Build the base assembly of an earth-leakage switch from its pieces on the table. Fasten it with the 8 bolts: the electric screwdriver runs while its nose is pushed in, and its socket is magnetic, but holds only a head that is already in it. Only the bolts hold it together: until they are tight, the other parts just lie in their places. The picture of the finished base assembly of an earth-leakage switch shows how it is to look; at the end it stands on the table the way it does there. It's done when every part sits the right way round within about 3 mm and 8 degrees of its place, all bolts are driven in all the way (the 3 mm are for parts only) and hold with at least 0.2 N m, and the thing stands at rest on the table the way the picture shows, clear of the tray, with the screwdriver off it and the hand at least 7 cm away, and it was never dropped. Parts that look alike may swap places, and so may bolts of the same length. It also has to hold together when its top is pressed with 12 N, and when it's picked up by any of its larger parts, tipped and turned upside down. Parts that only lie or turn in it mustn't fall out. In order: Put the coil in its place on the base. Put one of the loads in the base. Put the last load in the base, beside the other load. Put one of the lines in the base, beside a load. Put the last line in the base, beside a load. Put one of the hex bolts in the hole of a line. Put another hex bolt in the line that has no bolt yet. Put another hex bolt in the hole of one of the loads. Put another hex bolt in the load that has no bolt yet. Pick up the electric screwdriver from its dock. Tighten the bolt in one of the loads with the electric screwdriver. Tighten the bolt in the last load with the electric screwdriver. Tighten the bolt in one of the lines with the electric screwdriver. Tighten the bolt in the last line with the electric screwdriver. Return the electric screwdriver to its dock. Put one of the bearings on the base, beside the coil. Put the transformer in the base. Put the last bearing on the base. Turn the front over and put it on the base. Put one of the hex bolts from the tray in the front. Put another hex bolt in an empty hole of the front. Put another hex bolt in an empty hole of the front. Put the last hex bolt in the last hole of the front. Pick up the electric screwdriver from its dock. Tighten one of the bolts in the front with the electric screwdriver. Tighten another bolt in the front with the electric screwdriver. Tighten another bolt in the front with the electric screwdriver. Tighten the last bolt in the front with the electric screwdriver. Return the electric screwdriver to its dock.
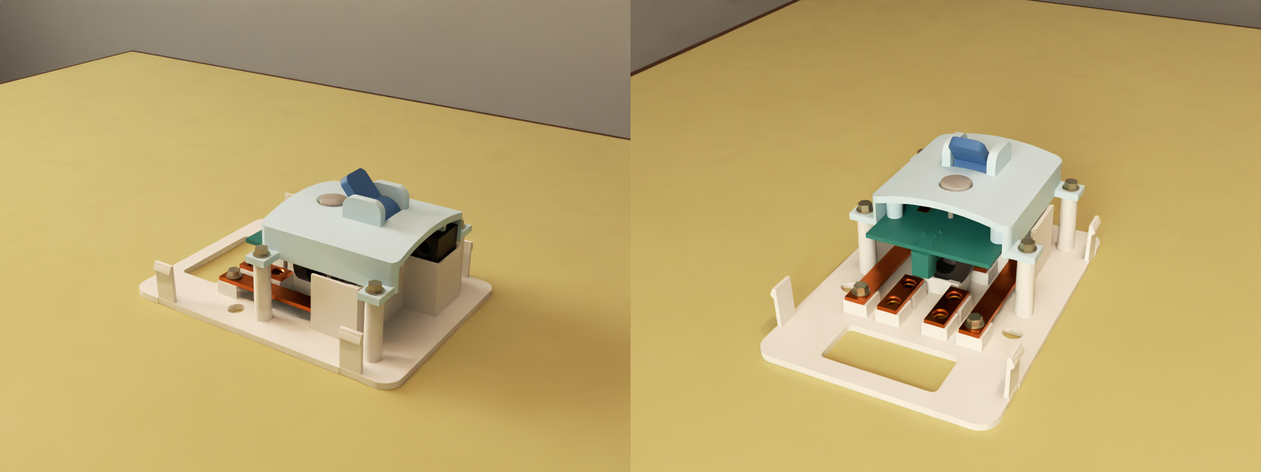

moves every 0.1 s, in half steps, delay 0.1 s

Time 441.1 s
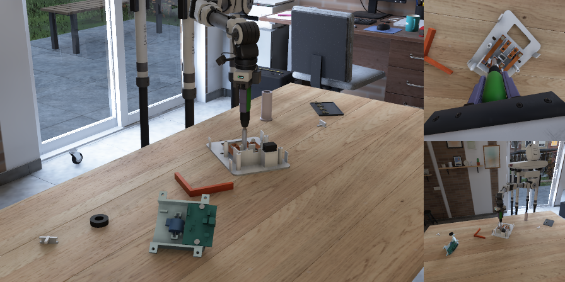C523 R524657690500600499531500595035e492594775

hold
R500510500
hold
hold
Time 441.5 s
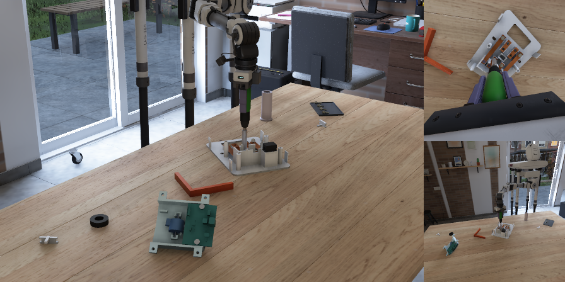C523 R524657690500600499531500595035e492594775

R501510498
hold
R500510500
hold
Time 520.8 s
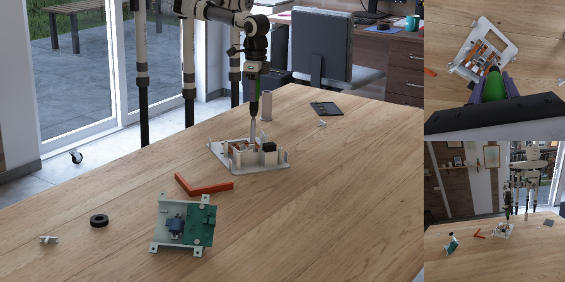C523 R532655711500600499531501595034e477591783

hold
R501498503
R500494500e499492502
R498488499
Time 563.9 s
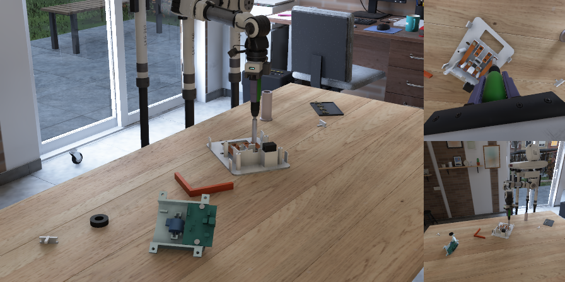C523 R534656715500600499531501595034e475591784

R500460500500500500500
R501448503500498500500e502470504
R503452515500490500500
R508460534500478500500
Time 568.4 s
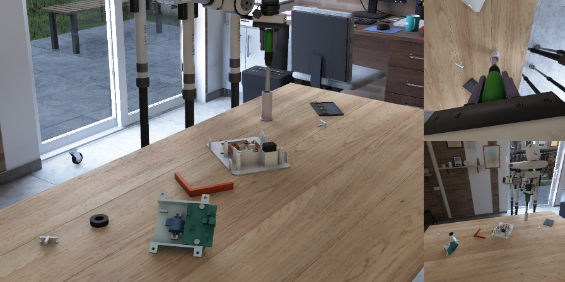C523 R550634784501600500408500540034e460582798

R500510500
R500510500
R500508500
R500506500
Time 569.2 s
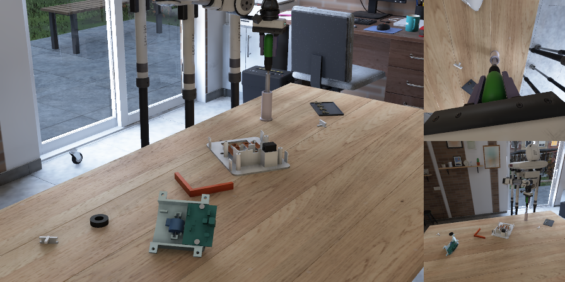C523 R550638784501600500408501540034e460584798

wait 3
R499504502
R499514502
R500526500
R500538500
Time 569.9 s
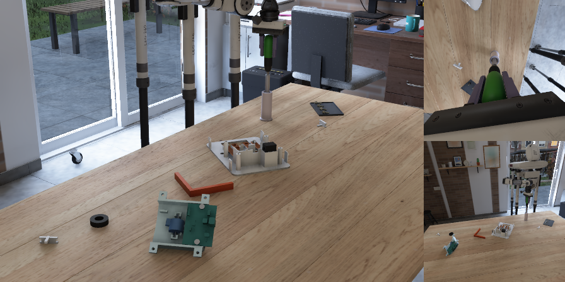C523 R550640784501600500408500540034e460586798

R500546500e498518496
R500548500
R500546500
R500542500
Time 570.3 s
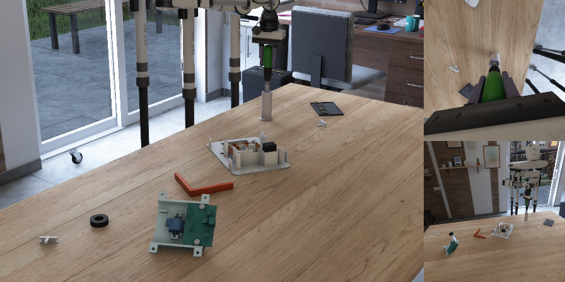C523 R550650784501600500408500540034e460591797

R500530500
R500520500
R500510500
hold
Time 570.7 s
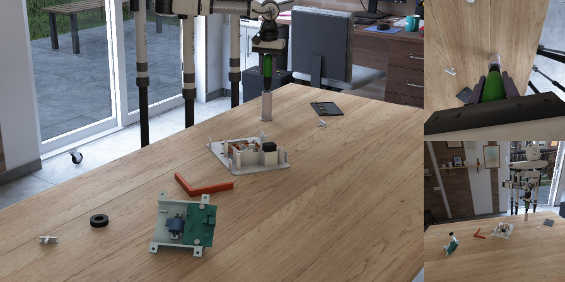C523 R550656784501600500408500540034e460593796

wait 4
R500500500
R500504500
R500506500
R499508502
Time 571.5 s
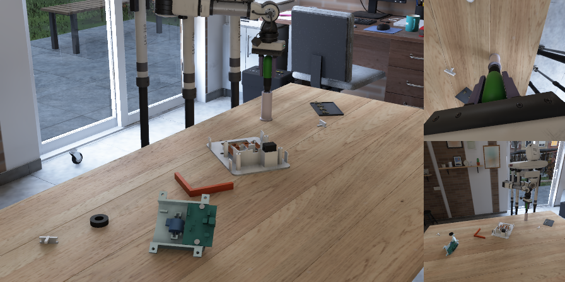C523 R550657784501600500408500540034e460594796

R499508502
R502508501
R502506501
R500502500
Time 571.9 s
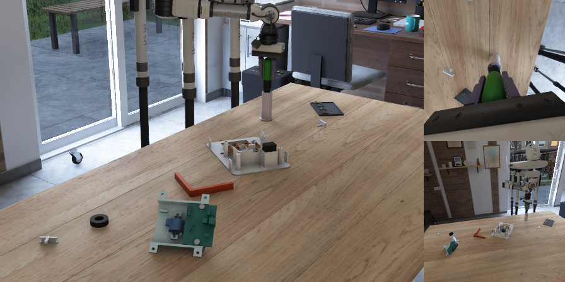C523 R550660784501600500408500540034e460595796

R500500500
R500502500
hold
R500502500
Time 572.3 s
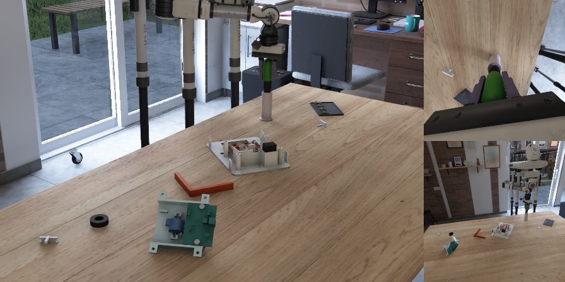C523 R550661784500600500408500540034e460595796

hold
R500498500
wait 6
R500500500500500500521
hold
hold
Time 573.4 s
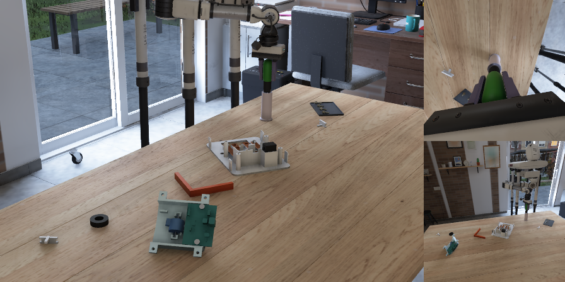C523 R550661784500600500408500540034e460595796

hold
hold
hold
hold
R500492500
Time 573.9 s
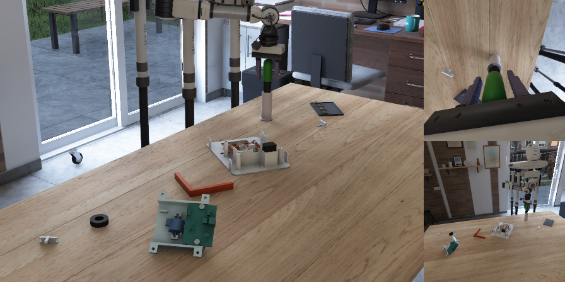C523 R550661784500600500408500540055e460596796

R500482500
R500466500
R500450500
R500440500
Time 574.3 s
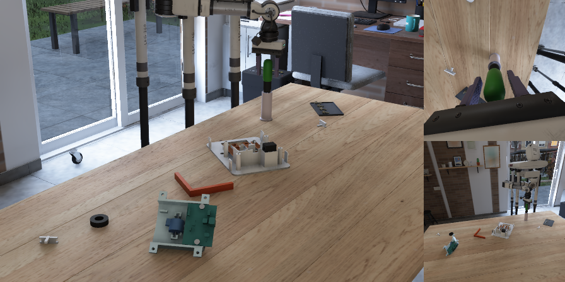C523 R550655784501600500408500540055e460594796

R498434499
R501438498e501468505
R500446500
R500460500
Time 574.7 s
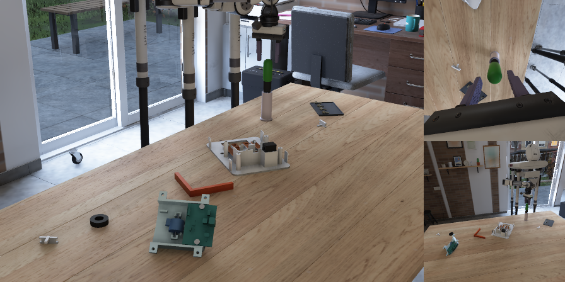C523 R550642784501600500408501540055e460587797

R500474500
R500486500
hold
hold
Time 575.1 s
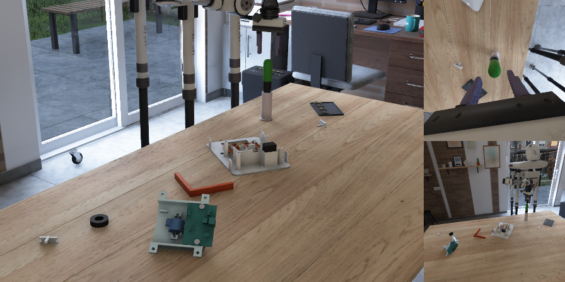C523 R550637784500600500408500540055e460585798

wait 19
R500498500
R500488500
R504476498502502497467
R509470492503506490500
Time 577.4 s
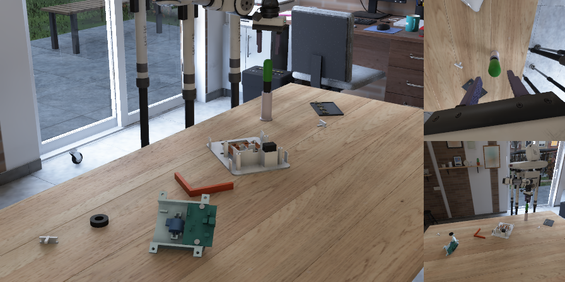C523 R550634784502600501408501540055e460584798

R518472485506512485500
R531486478511520476500e494520499
R539500472517526471500
R541506468520530465500
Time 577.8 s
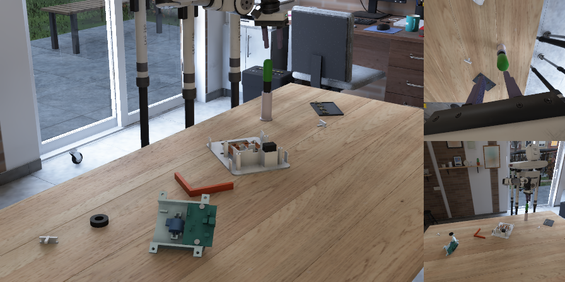C523 R555630781515599506414510550033e460586798

R544508468523532465500
R546506469524532466500
R547506467527530465500
R545504466529528466500e503564499
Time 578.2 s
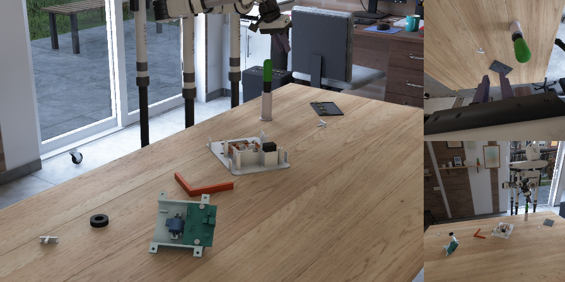C523 R566632773545587518435519574022e459603797

R543506465531528467500
R543510465534526469500
R541516468534524469500
R537526473531520474500
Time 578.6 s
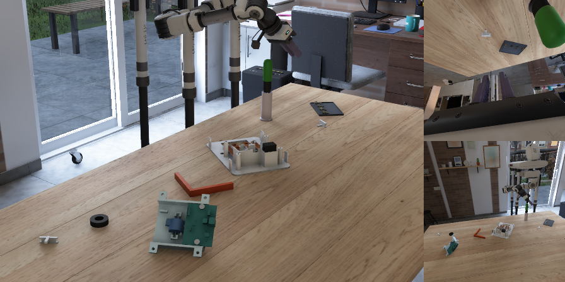C523 R575634765568568526455511588022e461618797

R530534476526516478500
R524538482521510484500e513550505
R516544488513508489500
R508546491508506493500
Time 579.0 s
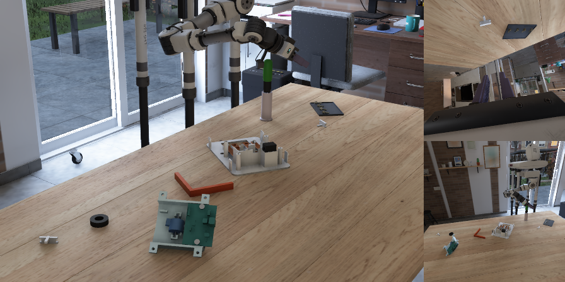C523 R580641761578555530463502593022e464627797

R504546493506504494500
R503548495504502498500
R504548498503500499500
R502548501e502518508
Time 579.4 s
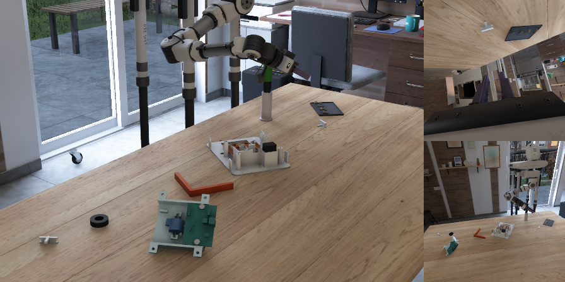C523 R581653760580551530465499594022e466637800

R500548500
R498548499
R498548499
R500550500
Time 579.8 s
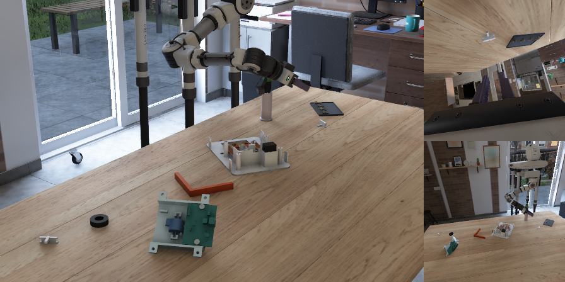C523 R581663760580551530465499594022e467641802

R500548500
R502548501
R501548498e505516507
R501548498
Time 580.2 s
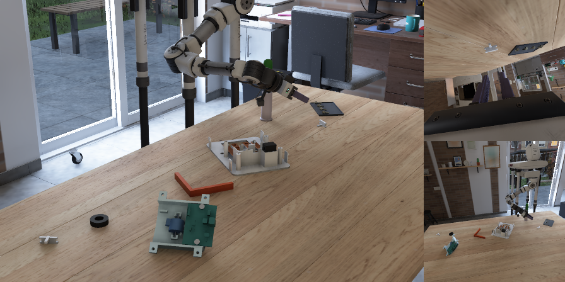C523 R581674760580551530465499594022e469646804

R500548500
R499548502
R500542500
R500532500
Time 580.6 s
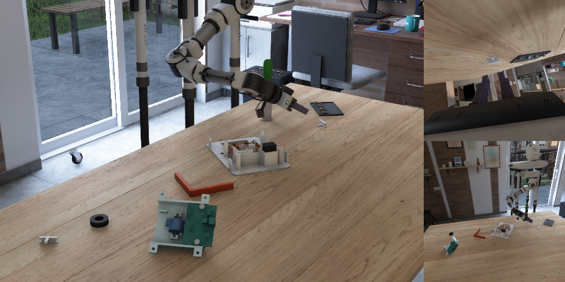C523 R581683760580551530465499594022e470649806

R500522500
hold
R500502500
hold
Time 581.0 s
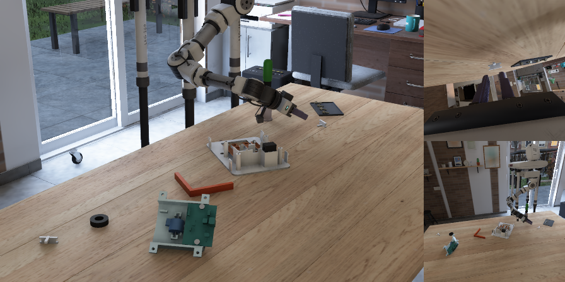C523 R581687760580551530465499594022e471652807

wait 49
R502500501
R510504503
R519508506500498500500e508500491
R529512510500496500500
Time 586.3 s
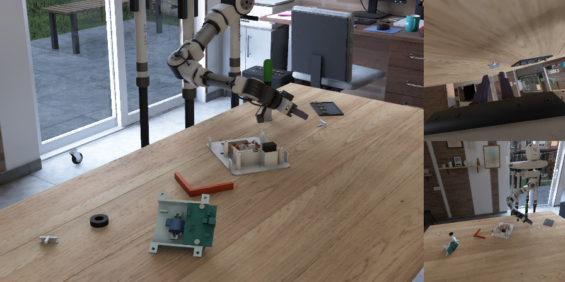C523 R582687760580551530465499594022e472652807

R534516513
R538518515
R535520515
R533522514
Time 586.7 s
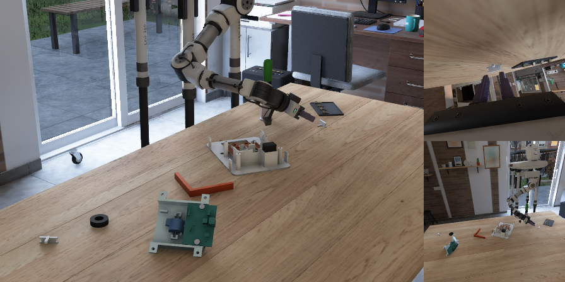C523 R590690763580551532463499593022e476654804

R531522511
R525518509
R517514507
R508512502
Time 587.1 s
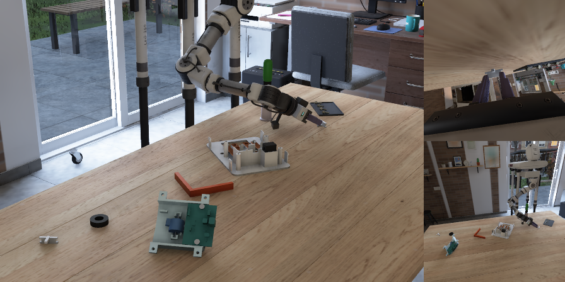C523 R596694765580551532463499593022e479656804

R503510502
R500506500
R500502500
hold
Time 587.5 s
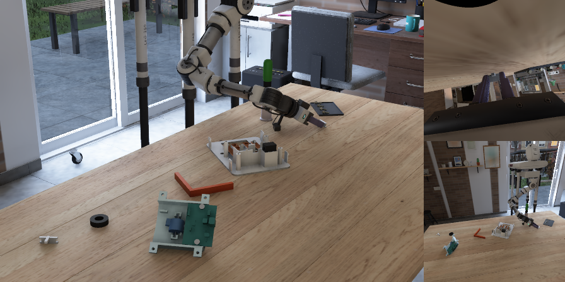C523 R597696766580551532464499593022e480657804

R500500500500500500478
hold
hold
hold
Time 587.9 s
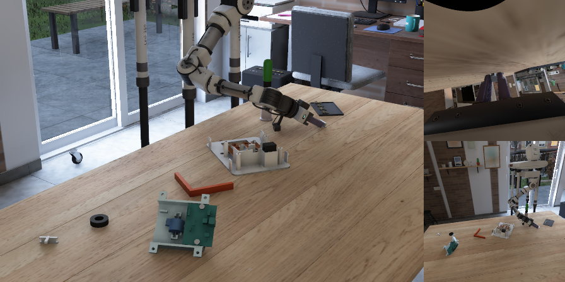C523 R597696766580551532464499593006e480657804

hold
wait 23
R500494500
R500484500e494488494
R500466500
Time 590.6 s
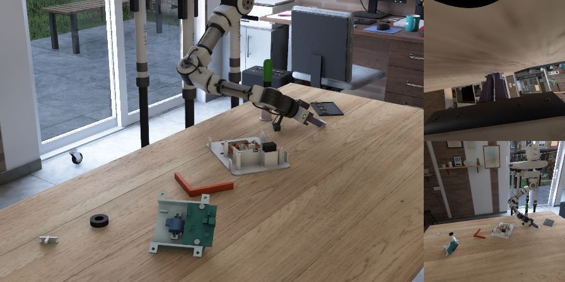C523 R597696766580551532464499593005e479656803

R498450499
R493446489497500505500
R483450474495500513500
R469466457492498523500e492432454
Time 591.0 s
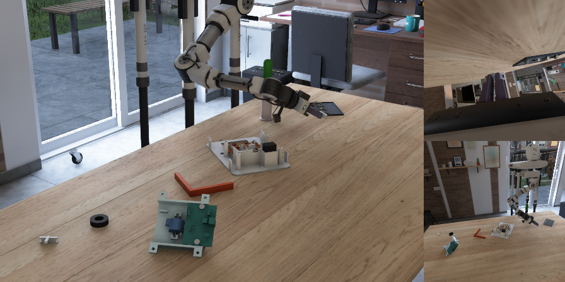C523 R595685764578554531464500593006e477649799

R457484438488500532500
R450494427487500539500
R448494426486500540500
R446492425483500541500e515414453
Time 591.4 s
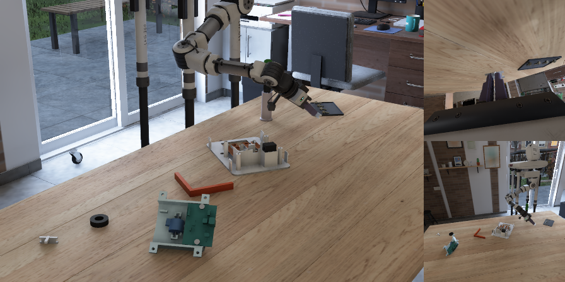C523 R587682753565571527463499593005e477636791

R446492425483502541500
R444492424485502542500
R444492424485502542500e532428465
R444490424484500539500
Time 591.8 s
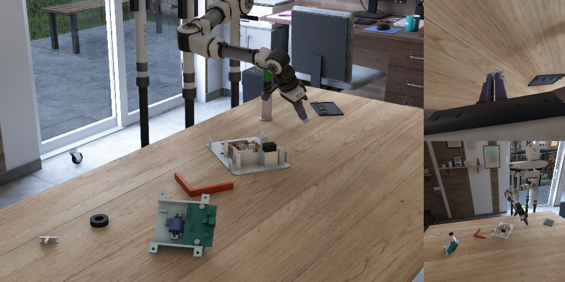C523 R576680737540590517465498594005e481620782

R445488423484500539500
R444488424485500542500e548444472
R444488424483502541500
R444488424483502541500
